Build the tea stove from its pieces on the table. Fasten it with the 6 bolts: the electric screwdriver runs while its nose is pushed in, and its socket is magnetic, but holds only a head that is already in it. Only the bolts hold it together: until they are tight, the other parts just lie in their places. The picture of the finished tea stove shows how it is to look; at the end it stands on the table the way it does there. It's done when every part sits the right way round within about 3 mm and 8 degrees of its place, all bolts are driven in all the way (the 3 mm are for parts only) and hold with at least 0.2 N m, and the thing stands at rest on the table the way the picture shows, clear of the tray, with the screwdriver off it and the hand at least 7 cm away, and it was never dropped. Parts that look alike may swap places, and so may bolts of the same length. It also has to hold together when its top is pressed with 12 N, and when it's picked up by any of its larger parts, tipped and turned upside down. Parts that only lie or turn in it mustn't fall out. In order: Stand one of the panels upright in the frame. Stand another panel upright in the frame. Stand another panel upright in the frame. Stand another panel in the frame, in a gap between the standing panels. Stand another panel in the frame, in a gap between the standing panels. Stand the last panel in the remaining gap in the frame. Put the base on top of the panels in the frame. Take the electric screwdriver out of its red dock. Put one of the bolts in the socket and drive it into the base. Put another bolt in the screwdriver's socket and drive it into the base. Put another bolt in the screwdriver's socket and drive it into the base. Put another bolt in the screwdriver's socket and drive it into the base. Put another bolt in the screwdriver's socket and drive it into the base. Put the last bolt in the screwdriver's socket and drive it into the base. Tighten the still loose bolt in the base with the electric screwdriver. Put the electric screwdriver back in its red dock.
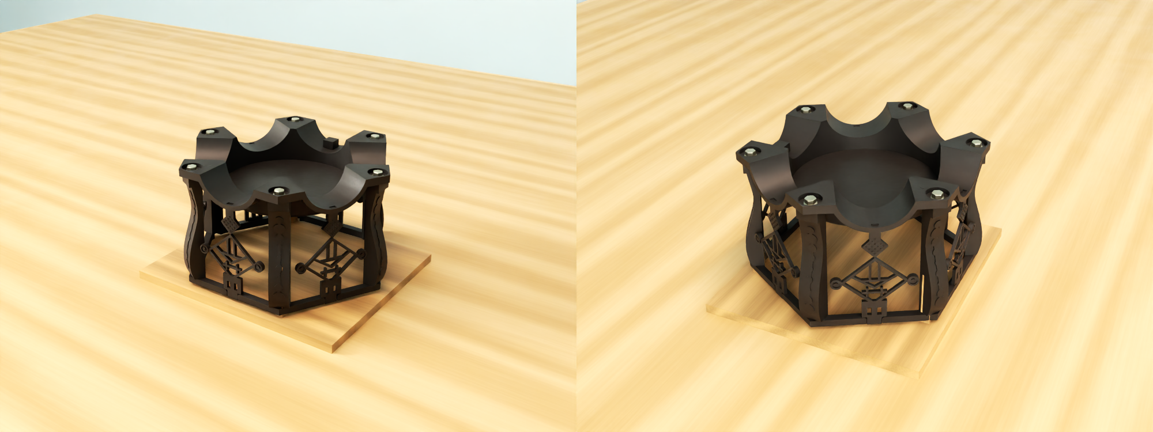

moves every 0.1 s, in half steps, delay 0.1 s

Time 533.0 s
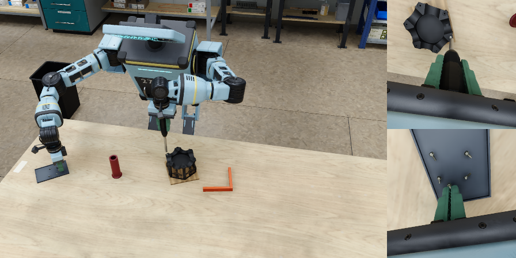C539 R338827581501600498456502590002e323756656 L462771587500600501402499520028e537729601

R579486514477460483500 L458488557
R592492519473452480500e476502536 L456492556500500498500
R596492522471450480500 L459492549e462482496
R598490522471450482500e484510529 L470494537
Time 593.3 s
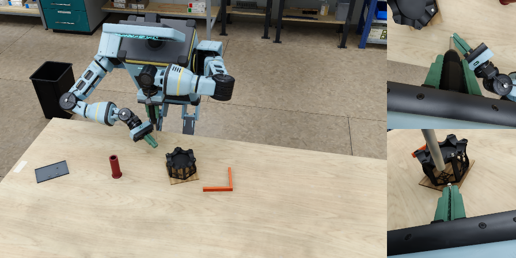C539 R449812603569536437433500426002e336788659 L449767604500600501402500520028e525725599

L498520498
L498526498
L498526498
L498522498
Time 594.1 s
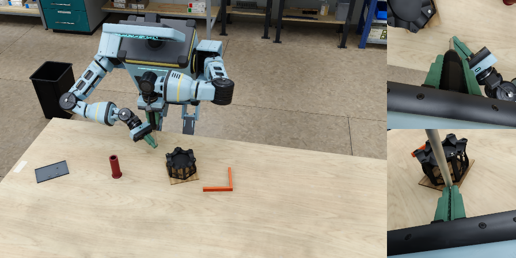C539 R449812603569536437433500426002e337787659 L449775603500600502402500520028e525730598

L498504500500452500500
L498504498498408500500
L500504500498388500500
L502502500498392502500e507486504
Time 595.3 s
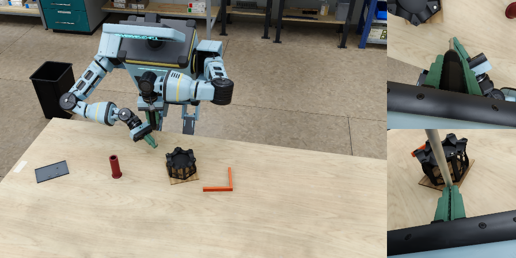C539 R449812603569536437433500426001e337788659 L449775603501600501401501512028e524730598

L502504498502616502500
L502504498500608502500
L502500500500568502500
L500500502500516500500
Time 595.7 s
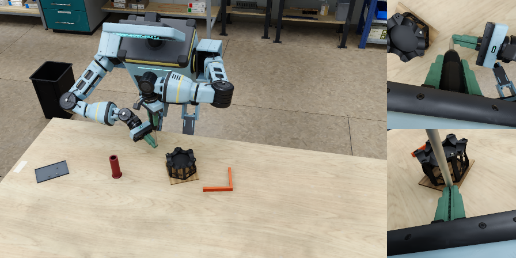C539 R449812603569536437433500426001e337787660 L449775603501600501444500583028e524733598

L498502502500456500500e502490500
L498502502500408500500
L498500502500388502500
L500498502500394502500
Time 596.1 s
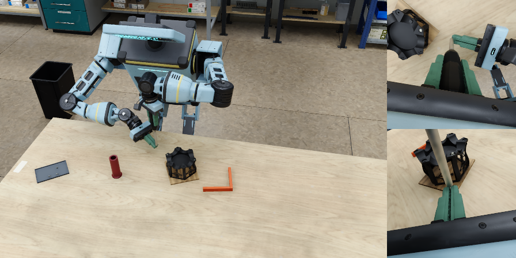C539 R449812603569536438433500426001e336789659 L449776603501600501425500566028e524732598

L500502502500434502500
hold
L500500500502496500500
Le502494500
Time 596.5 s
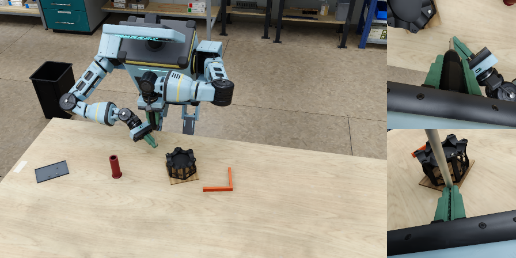C539 R449811603569536437433500426002e336788659 L449775603501600501402500521028e525731598

Re501498504
hold
hold
hold
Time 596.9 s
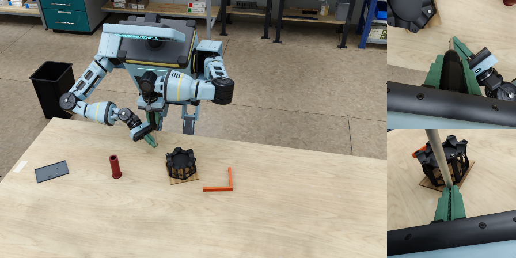C539 R449811603569535437433499426002e336788660 L449775603500600501402500520028e525729598

hold
hold
R500500500500500500514
R500500500500500500510
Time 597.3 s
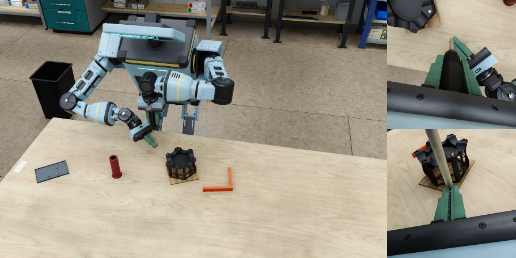C539 R449811603569536437433500426004e337788660 L449775603500600501402500520028e525729598

hold
hold
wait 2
L500496500
L498490500
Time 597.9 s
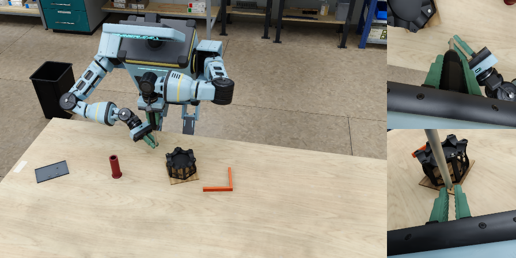C539 R449811603569536437433500426012e337788660 L449776603500600502402500520028e525729598

L498482500
L500472500
L502468500
L500474500
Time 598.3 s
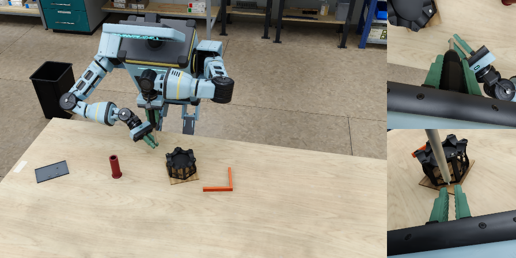C539 R449811603569536437433500426012e337788660 L449771603500600502402500520028e525728598

L500484500
hold
hold
hold
hold
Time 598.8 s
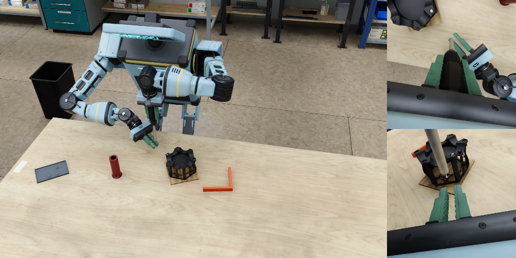C539 R449812603569536437433500426012e337788660 L449768603500600501402500520028e525726599

hold
hold
hold
hold
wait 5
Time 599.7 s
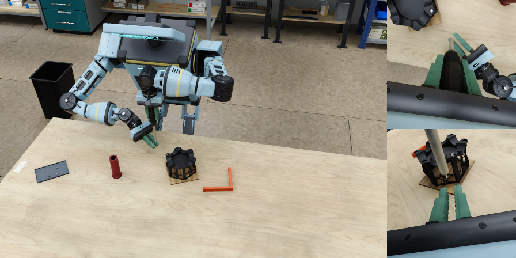C539 R449811603569536437433500426012e337788660 L449769603500600501402500520028e525726599

hold
hold
L500498498
L506498491
L513498478
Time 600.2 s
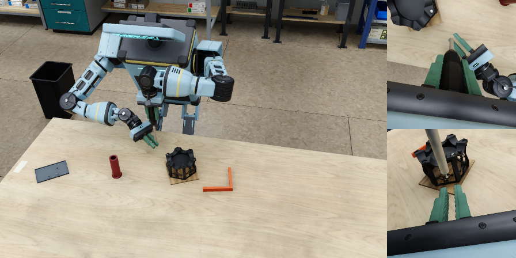C539 R449811603569536437433500426012e337788660 L449768603500600501402500520028e525726599

L525500458
R504498499498498498500 L537500438
R519490498494492491500 L544500423
R529484496489486483500 L545500417498500500500
